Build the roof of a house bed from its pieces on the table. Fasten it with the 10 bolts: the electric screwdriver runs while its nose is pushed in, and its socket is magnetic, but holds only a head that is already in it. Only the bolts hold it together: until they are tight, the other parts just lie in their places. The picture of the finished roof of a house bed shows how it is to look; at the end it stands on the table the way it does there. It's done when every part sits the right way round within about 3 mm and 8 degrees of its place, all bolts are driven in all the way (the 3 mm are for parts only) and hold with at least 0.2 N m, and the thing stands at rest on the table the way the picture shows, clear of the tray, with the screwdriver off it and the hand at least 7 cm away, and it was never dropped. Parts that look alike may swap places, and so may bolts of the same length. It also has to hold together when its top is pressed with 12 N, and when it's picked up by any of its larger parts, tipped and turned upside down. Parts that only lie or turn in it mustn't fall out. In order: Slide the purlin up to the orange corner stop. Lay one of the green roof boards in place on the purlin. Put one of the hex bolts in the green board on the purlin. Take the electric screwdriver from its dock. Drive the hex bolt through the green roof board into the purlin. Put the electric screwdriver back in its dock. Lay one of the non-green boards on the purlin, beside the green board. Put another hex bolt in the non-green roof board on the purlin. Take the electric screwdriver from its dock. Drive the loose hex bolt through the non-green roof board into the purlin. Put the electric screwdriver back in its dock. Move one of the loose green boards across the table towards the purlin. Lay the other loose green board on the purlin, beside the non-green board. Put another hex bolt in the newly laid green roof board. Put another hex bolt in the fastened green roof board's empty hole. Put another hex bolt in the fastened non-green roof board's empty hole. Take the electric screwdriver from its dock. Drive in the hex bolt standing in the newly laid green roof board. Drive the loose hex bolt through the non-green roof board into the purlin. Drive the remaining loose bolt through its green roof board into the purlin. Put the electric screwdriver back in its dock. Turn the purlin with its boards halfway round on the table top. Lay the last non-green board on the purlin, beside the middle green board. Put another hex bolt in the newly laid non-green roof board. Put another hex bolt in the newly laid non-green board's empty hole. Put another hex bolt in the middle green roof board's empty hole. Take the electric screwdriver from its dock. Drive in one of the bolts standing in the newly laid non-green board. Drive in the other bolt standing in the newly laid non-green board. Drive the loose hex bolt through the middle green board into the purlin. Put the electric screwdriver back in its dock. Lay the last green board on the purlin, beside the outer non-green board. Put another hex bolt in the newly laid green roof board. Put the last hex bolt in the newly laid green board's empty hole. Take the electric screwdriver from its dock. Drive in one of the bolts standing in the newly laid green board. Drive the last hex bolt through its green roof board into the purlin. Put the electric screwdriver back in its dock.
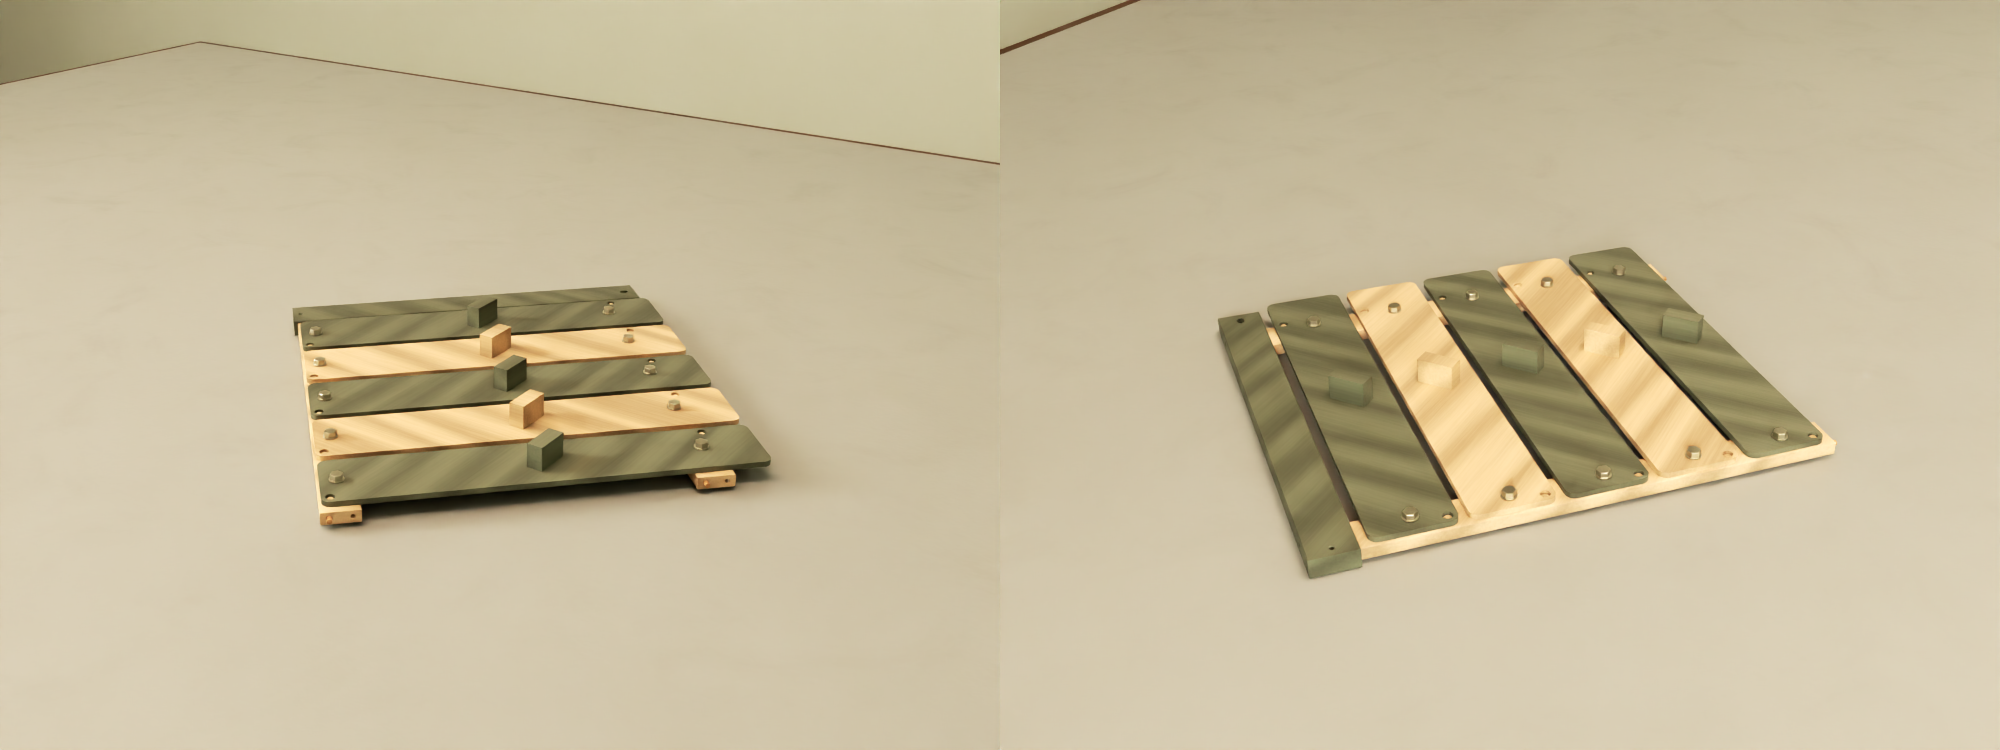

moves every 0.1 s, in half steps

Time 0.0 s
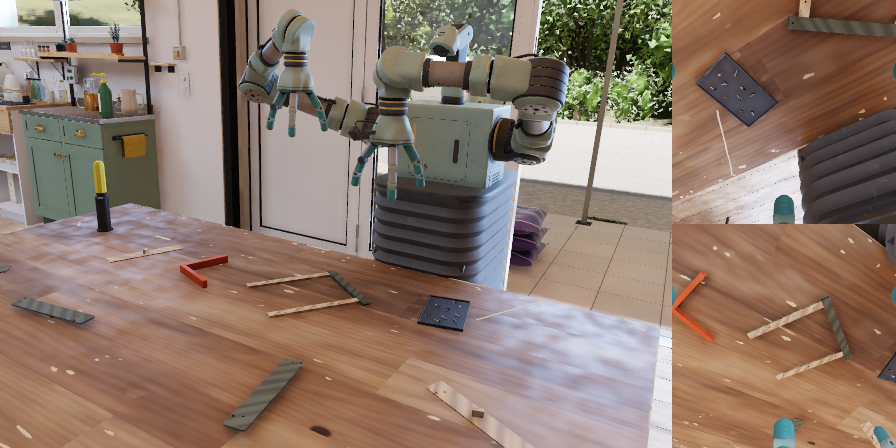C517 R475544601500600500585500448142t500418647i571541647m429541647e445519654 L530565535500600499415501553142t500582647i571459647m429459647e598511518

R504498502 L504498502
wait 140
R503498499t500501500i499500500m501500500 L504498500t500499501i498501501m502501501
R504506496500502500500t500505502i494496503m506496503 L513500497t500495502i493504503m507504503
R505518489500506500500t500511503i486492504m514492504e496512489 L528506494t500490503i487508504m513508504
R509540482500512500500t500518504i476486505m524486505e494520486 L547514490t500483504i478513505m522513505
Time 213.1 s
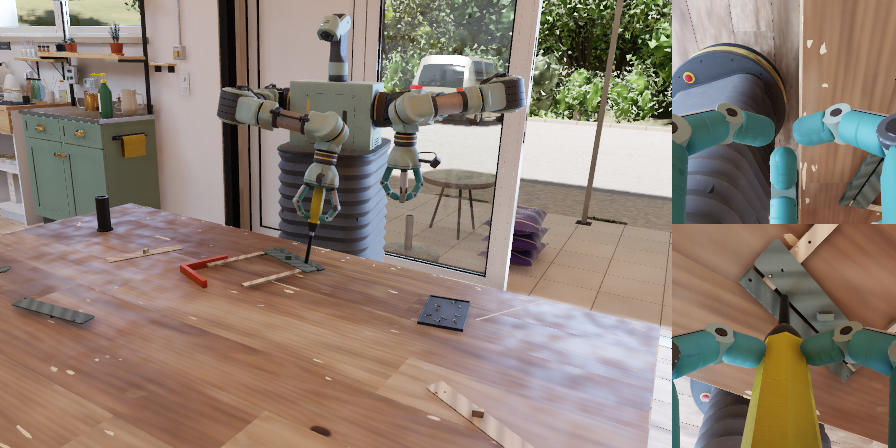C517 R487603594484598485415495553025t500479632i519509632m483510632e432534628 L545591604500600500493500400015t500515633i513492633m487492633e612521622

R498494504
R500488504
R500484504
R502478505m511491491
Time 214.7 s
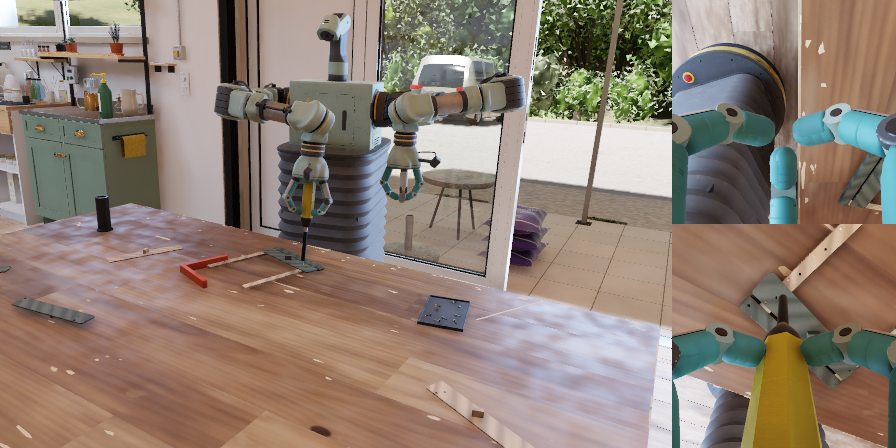C517 R483596582494600493415499553025t500479632i518510632m482509632e430531629 L545591604501600500493500400015t500515633i513492633m487492633e612521622

R497496501508500488500
R498496504505500494500
hold
hold
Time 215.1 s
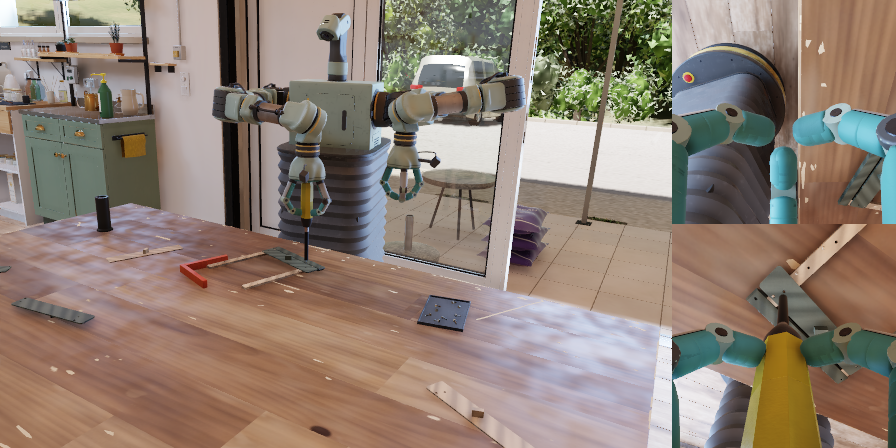C517 R483597582500600498415501553025t500479632i518510632m482509632e428533629 L545591604500600500493500400015t500515633i513492633m487492633e612521622

hold
hold
hold
hold
Ri488491492
hold
hold
hold
hold
hold
hold
hold
hold
hold
hold
hold
hold
hold
hold
hold
Rm511491492
hold
hold
hold
hold
Rt500510493
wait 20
R499498502
R497502501
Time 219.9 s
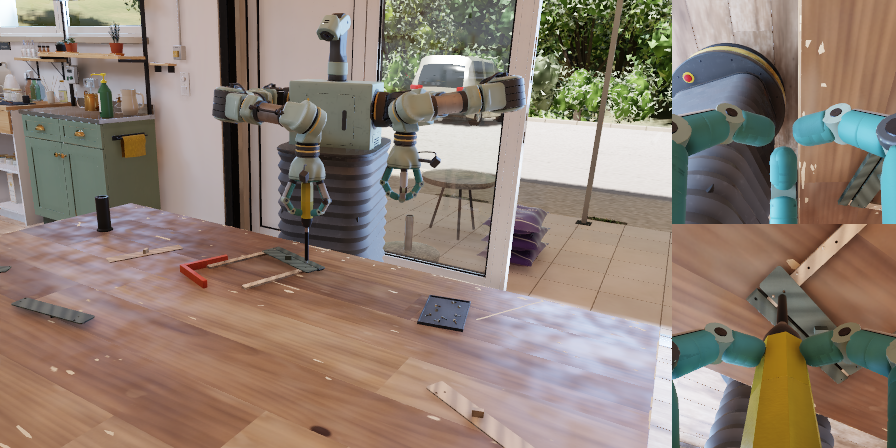C517 R483597582500600498415501553025t500479632i518509632m482509632e428533629 L545591604500600500493500400015t500515633i513492633m487492633e612521622

R496504500i489491492m512492492
R496502500
R497500501
Rt500511493
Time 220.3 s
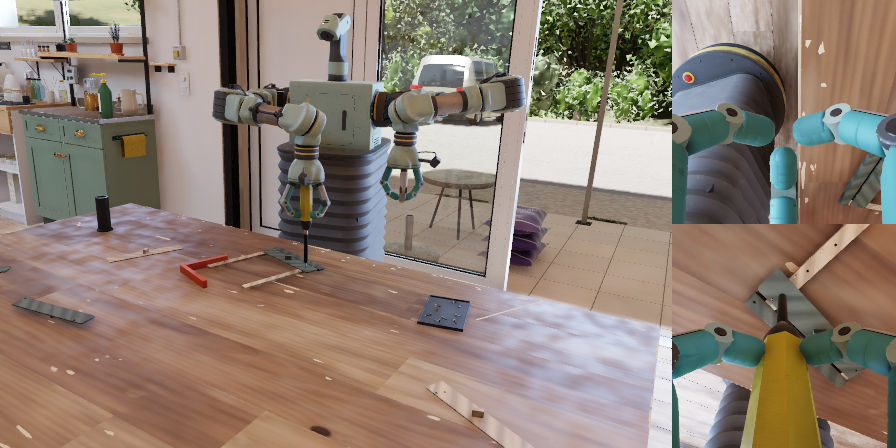C517 R482598582500600498415501553025t500479632i518509632m483509632e429534629 L545591604501600500493500400015t500515633i513492633m487492633e612521622

R498498504
hold
R497498501
R499498502
R501498503
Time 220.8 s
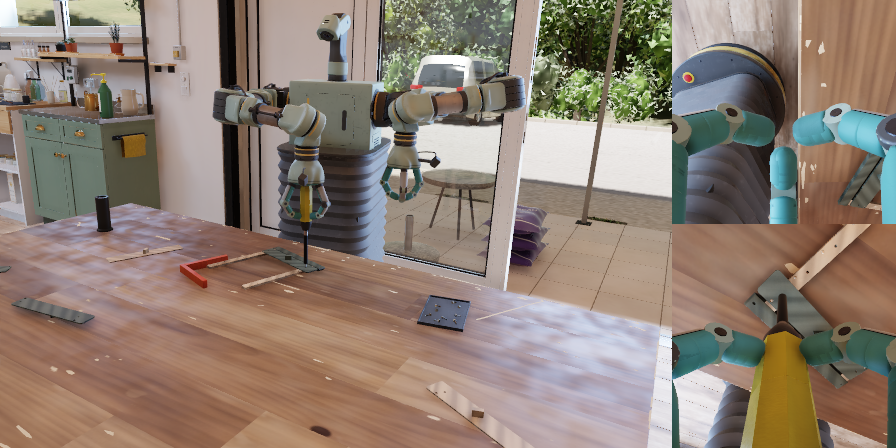C517 R482599582500600498415501553025t500479632i518509632m483509632e429534629 L545591604500600500493500400015t500515633i513492633m487492633e612521622

R502496505
R501496507
R499498506
R496498504
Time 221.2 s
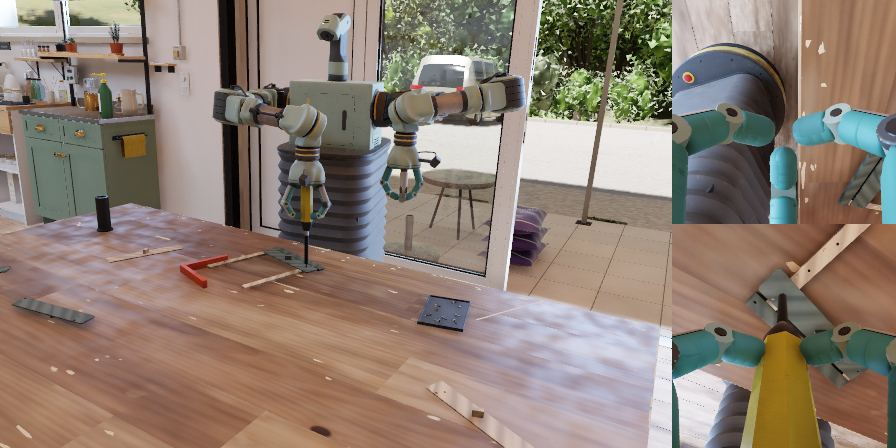C517 R483599582500600498415501553025t500479632i518509632m483509632e429534629 L545591604500600500493500400015t500515633i513492633m487492633e612521622

R494498504
R495496502
R498498499
hold
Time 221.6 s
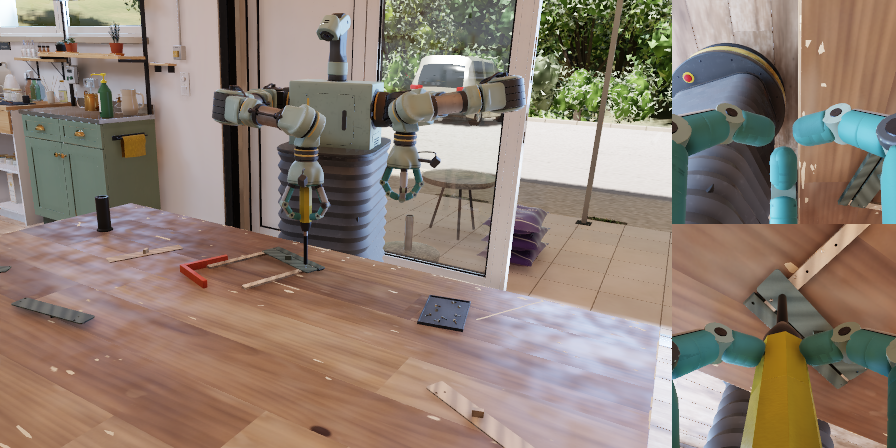C517 R482599582500600498415501553025t500479632i518509632m483509632e428534629 L545591604501600500493500400015t500515633i513492633m487492633e612521622

R502498501
R504496502
R503496504
R501498507
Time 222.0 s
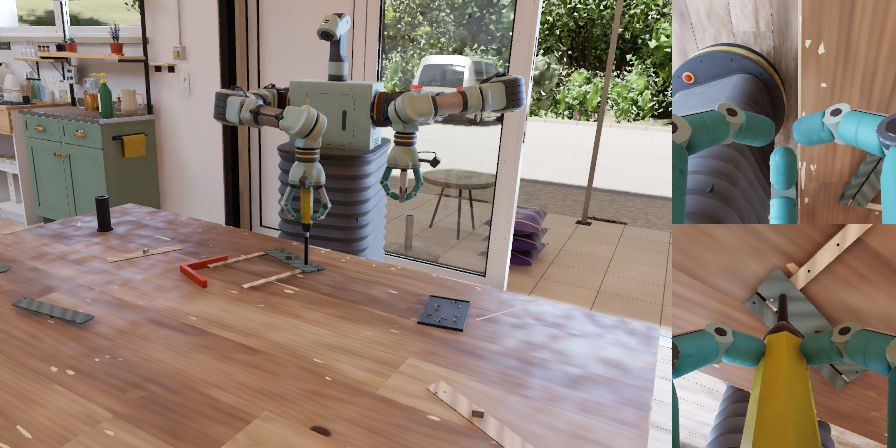C517 R483599582500600498415501553025t500479632i518509632m483509632e429535629 L545591604500600500493500400015t500515633i513492633m487492633e612521622

R495498509
hold
R494496504
R495498502m511492491
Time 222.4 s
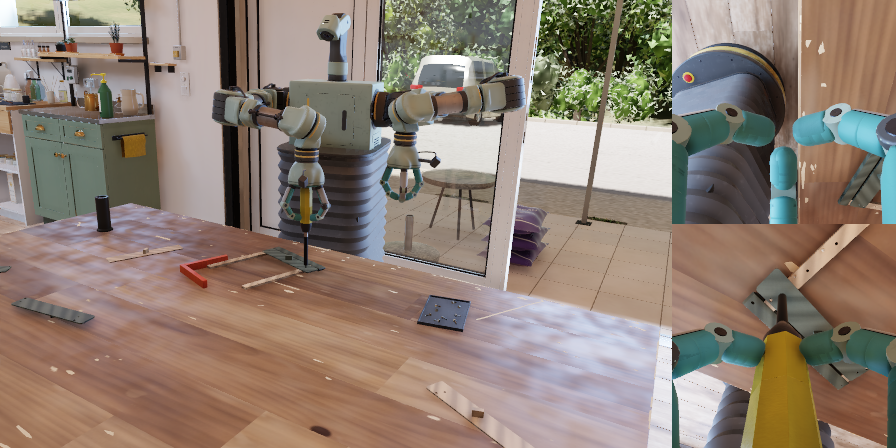C517 R482600582500600497415501553025t500479632i518509632m483509632e428535629 L545591604500600500493500400015t500515633i513492633m487492633e612521622

R497498501
R502498501
hold
hold
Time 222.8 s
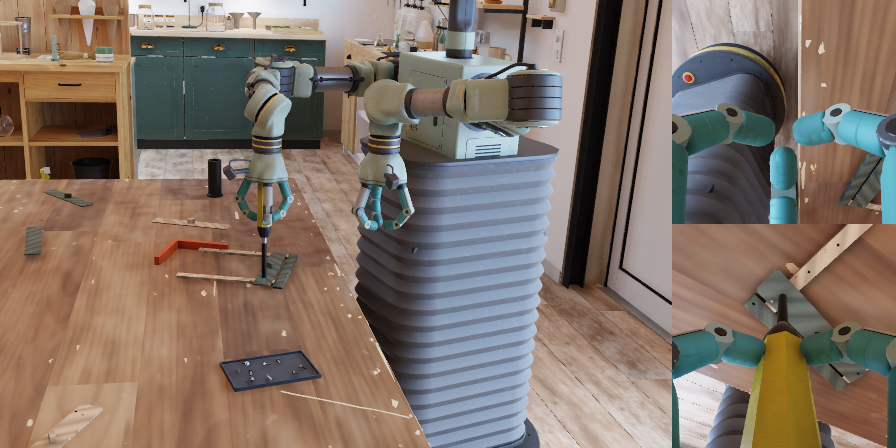C517 R466625654498600499483501599025t500479632i518509632m483509632e465560726 L524616622500600500421500439015t500515633i513492633m487492633e582545584

hold
hold
Re511450489
hold
hold
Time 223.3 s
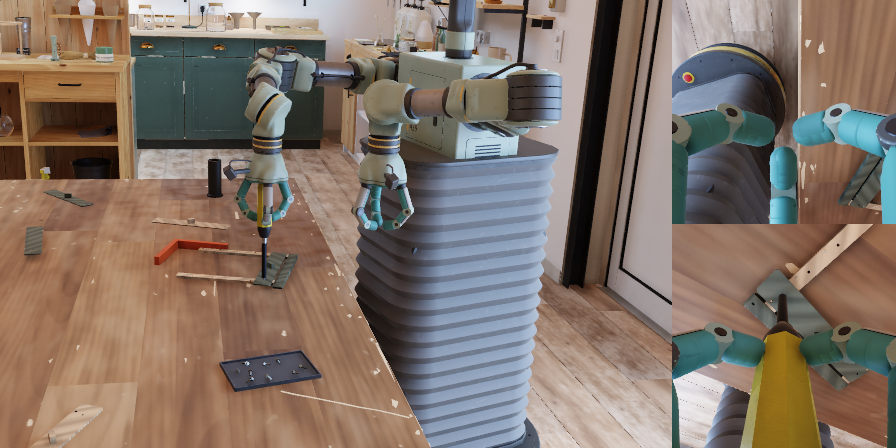C517 R466625654498600499483501598025t500479632i518509632m483509632e466553725 L524616622500600500421500439015t500515633i513492633m487492633e582545584

R501498504
R500498504
hold
R501498504m511491492
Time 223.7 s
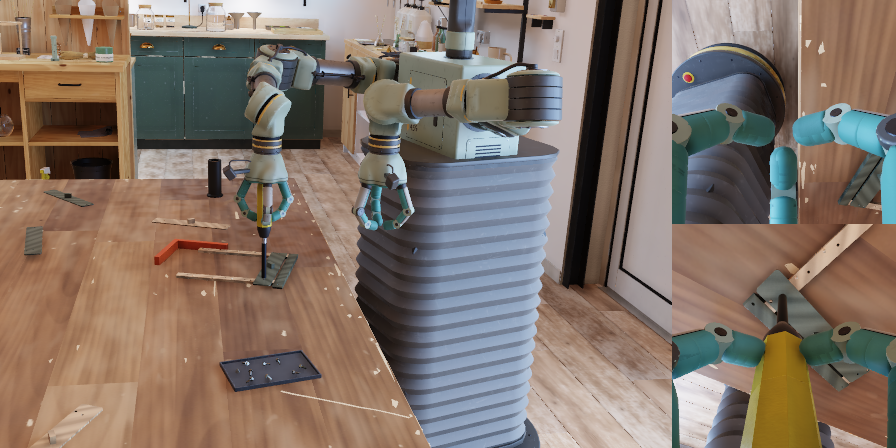C517 R466625654498600499483501599025t500479632i518509632m483509632e466553725 L524616622500600500421500439015t500515633i513492633m487492633e582545584

hold
R501500504
hold
hold
R501500502
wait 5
Re506492493
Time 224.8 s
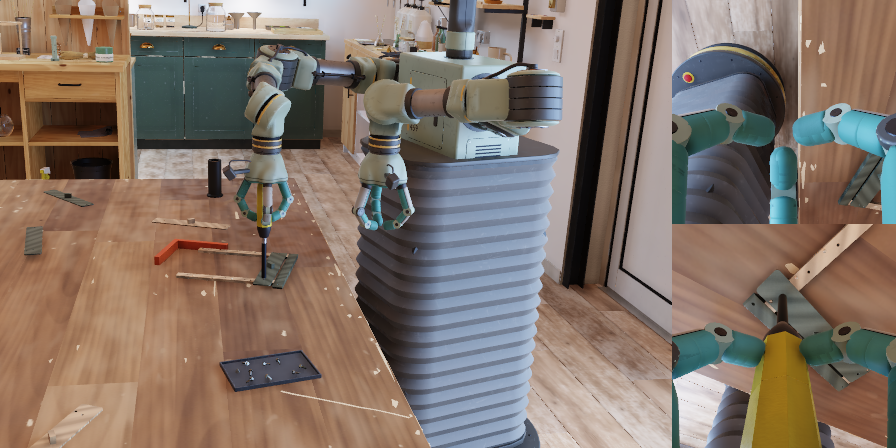C517 R466625654498600499483501599025t500479632i518509632m483509632e466554725 L524616622500600500421500439015t500515633i513492633m487492633e582545584

hold
hold
hold
hold
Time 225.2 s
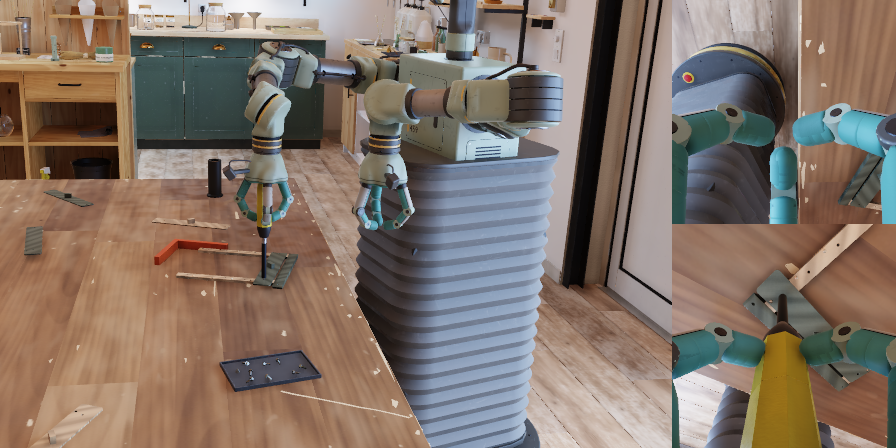C517 R466625654498600499483501599025t500479632i518509632m483509632e467552724 L524616622500600500421500439015t500515633i513492633m487492633e582546584

hold
hold
hold
hold
hold
hold
hold
hold
hold
hold
hold
hold
Ri489492492
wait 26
R501504504m511490491
R501510504t500512492
R501518504
R501520504t500511493
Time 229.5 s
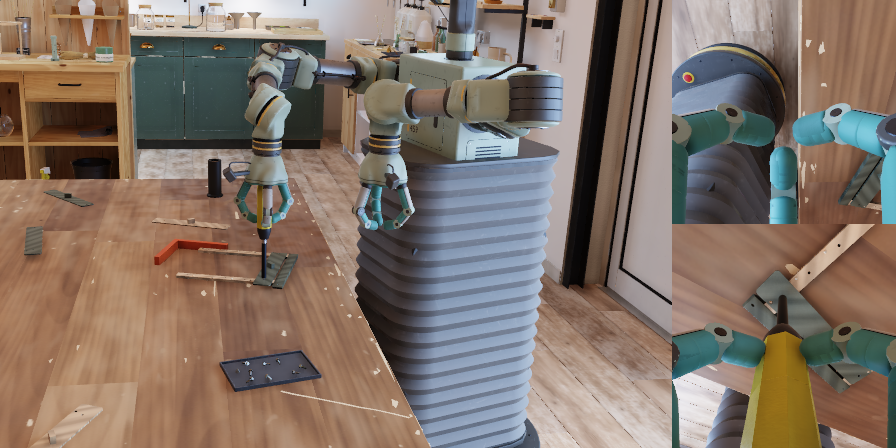C517 R466626654498600498483501599025t500479632i518509632m482509632e467553724 L524616622500600500421500439015t500515633i513492633m487492633e582546584

R501524504i488491492
R501528504t500513492i487491491m513489490
R501530504t500512493i482491488m517492488
Rt500513493i481490487m518491487
